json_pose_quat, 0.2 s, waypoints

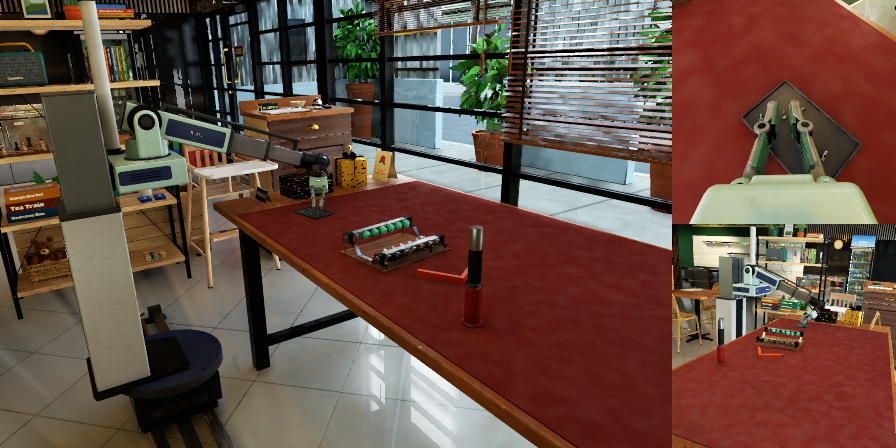R 630 -169 37, -44 -69 -58, -84 54 0, 13. Base. Camera -262 -1909 593, 46 83 -31, 87 -50 -4
{"arm": {"position": [0.630, -0.169, 0.037], "rotation": [0.405, 0.424, -0.780, 0.220], "gripper": 0.013}, "base": [0.000, 0.000, 0.000]}

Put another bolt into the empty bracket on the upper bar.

{"arm": {"position": [0.630, -0.169, 0.035]}}
